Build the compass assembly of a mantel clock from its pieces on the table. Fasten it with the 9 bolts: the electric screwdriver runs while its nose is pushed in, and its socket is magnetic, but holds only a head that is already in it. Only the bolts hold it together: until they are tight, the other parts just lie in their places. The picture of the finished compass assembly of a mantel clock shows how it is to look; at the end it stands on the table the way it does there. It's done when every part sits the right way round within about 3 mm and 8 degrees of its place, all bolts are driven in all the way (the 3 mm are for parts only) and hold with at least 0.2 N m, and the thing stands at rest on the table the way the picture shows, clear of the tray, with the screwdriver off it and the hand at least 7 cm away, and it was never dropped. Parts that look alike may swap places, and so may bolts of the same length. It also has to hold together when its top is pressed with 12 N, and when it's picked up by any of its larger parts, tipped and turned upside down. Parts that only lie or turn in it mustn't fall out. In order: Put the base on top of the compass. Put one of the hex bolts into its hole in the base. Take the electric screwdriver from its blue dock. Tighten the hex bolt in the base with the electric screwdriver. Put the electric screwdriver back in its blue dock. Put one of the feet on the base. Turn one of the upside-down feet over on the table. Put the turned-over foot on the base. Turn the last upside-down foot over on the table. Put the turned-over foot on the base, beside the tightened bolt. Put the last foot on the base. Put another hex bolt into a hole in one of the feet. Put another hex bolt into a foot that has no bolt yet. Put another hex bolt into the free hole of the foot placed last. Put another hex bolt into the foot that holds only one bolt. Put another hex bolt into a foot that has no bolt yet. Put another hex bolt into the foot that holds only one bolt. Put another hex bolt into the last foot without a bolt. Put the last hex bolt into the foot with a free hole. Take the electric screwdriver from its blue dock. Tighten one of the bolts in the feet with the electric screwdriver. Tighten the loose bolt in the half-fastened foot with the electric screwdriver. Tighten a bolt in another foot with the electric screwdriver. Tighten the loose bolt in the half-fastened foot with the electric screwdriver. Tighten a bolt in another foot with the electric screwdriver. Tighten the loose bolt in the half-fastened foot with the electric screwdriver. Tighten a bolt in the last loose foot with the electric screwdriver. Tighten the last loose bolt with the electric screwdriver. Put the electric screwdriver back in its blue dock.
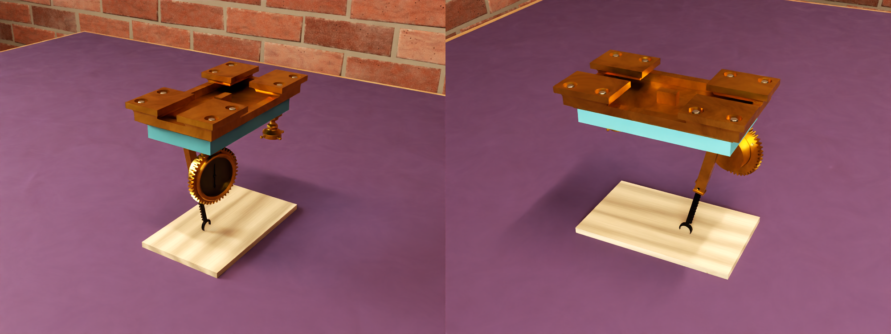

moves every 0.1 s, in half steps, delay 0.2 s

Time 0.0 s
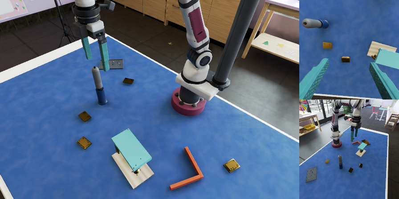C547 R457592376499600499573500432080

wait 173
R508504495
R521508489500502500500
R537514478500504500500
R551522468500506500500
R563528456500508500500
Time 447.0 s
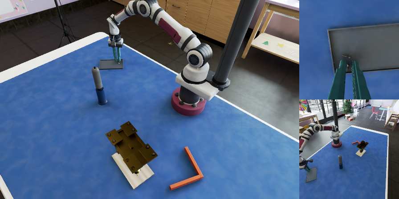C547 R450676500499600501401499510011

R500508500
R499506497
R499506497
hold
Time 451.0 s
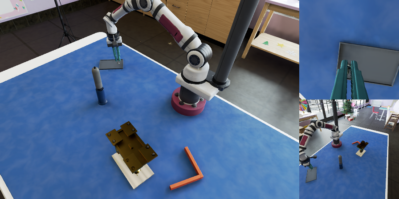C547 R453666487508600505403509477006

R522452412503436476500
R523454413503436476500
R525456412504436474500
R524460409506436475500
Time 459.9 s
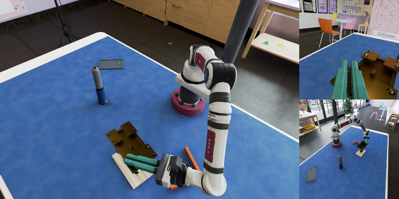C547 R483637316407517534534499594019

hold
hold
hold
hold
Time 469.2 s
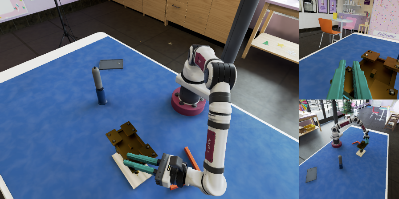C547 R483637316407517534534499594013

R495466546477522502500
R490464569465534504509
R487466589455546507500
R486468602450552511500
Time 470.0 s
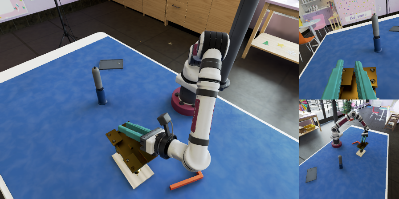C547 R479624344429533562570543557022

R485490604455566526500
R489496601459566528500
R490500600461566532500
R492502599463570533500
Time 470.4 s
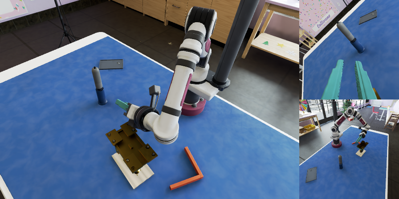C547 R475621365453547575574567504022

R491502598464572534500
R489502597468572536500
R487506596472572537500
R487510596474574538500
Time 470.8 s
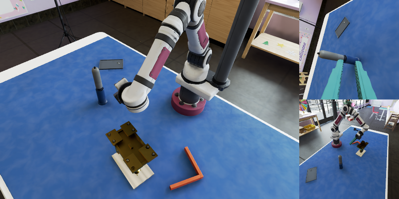C547 R473622385479560577546575453022

R486516598476576539500
R485522599480578539500
R485528596483580539500
R487532593485582540500
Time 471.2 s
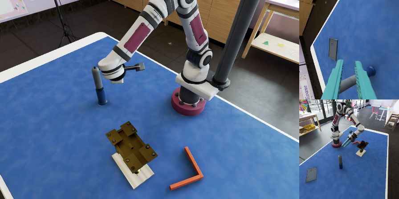C547 R469624405501572569493569428022

R486534590487582539500
R483536591490582539500
R482536590493584538500
R481536587494584536500
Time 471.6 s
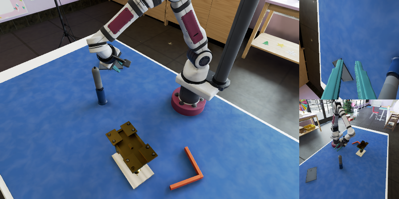C547 R466631424518582554436552443022

R484536587495584535500
R485538588498584534500
R486542586499586532500
R485546585499586532500
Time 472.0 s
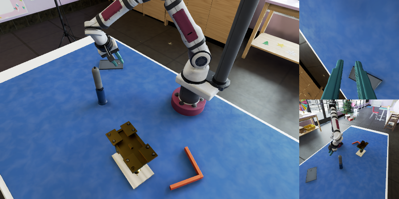C547 R462638443525590536405530492022

R479550586500586531500
R475554586501586529500
R474554587502586527500
R475554588502588527500
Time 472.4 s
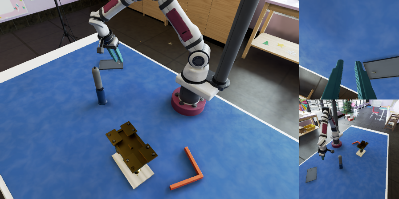C547 R459648461523595519414511550022

R477554589500590526500
R477556589501588524500
R477556587501586524500
R475556581501584522500
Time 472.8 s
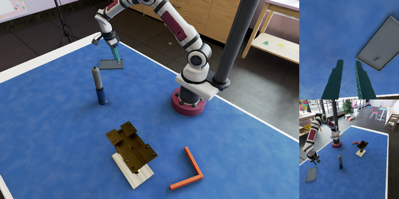C547 R454659479514599505461501592022

R477552571501570517500
R482546555500552514500
R489534536503530511500
R496524518503514507500
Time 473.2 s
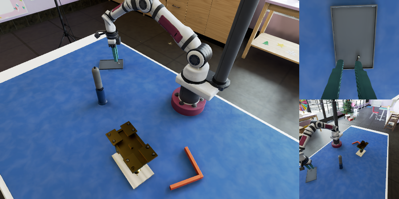C547 R450670494503600500514500599022

R497514508
hold
hold
hold
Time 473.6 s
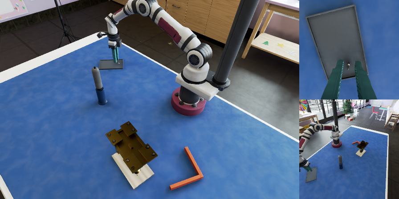C547 R449674498499600500524500597022

hold
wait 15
R500506500
R500512500
R503514499
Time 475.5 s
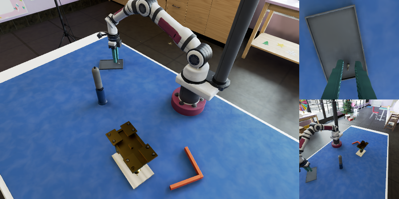C547 R449674498499600501524500597022

R503514499
R501514498
R501512498
hold
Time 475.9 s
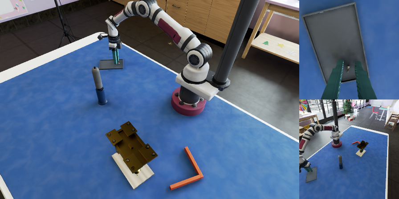C547 R449677498499600501524500597022

R500504500
R500504500500500500478
hold
hold
hold
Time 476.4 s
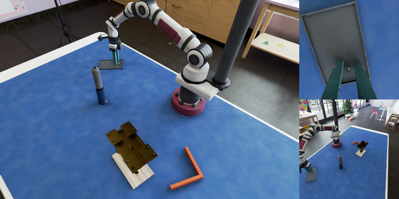C547 R449678497499600500524500597020

hold
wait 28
R500500500
R500494500
R504478490500492496500
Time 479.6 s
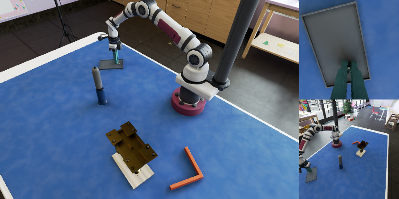C547 R449678497499600500524500597006

R508464479501478494500
R513452461502460489500
R521446440502442482500
R523440425502426478500
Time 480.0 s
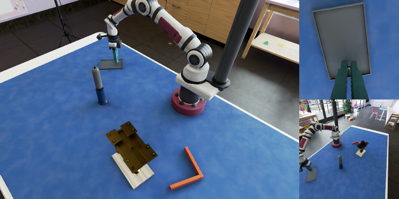C547 R451671493502600502508497600006

R526440417503416476500
R528440414503412473500
R525440414504412472500
R523442413503412469500
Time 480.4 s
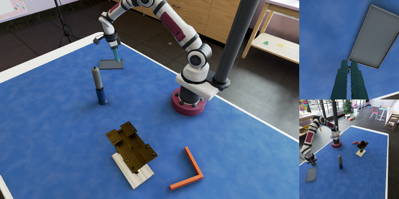C547 R455659477514598512452496588006

R524446409503412469500
R525450407503412469500
R524450409504412467500
R523452413505412465500
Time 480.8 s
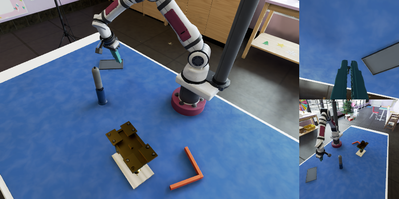C547 R460648458521594528409508542006

R521454417508414465500
R520458416508416465500
R516458413509416463500
R516460411512416462500
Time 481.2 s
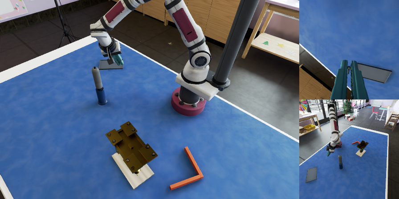C547 R465639439518586547406530483006

R516460411513418464500
R516464411514418462500
R516468411517420461500
R516472413521422463500
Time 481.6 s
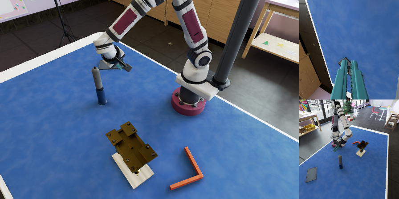C547 R468631421505577564442554439006

R515474415523422463500
R515476412526422462500
R512478409528424463500
R512484406531426465500
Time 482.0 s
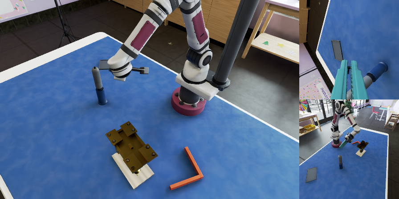C547 R472625402484566573497574433006

R513494404533426466500
R512500401536426468500
R512502401537428471500
R512504401540430473500
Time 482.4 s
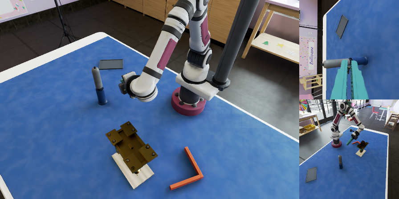C547 R475623383459554573545582464006

R515508404544430475500
R514510402546430479500
R511512399548432480500
R511514396550434484500
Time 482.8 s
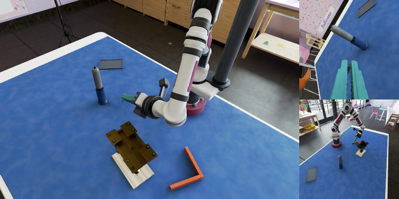C547 R479625363433542561563575518006

R513516393551434487500
R515516394550434491500
R516516392553434495500
R515518394554436501500
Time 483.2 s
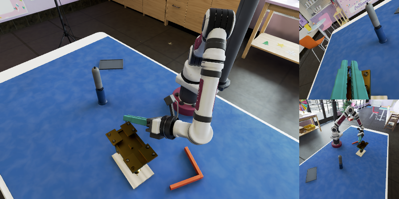C547 R482628342413531538549553569006

R515520394554438503500
R514520398551440506500
R514516405545446507500
R514510424535458508500
